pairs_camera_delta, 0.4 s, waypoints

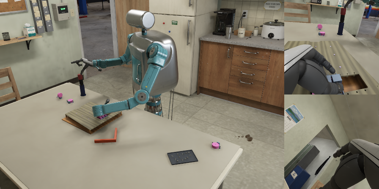R -537 -218 1994, -81 59 -7, -48 -71 -52, 75, tips 15 -15 121, 15 105 124, 6 44 74. L -275 127 1714, 40 33 85, 84 23 -49, 16, tips 15 -25 125, 15 -69 126, 6 -43 74. Base. Camera 899, -3 -90 -43

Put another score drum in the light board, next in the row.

R: position x=+0 y=+0 z=+0 rotation rx=+0.0 ry=-0.1 rz=+0.1 grip=+1 thumb thumb_x=+0 thumb_y=-1 thumb_z=+0 index index_x=+0 index_y=+0 index_z=+1 middle middle_x=+0 middle_y=+0 middle_z=+0 | L: position x=-4 y=-30 z=-25 rotation rx=-0.6 ry=+0.2 rz=+1.4 grip=+4 thumb thumb_x=+0 thumb_y=+3 thumb_z=+0 index index_x=+0 index_y=-3 index_z=+0 middle middle_x=+0 middle_y=+0 middle_z=+0 | base forward=+0 left=+0 turn_left=+0.0
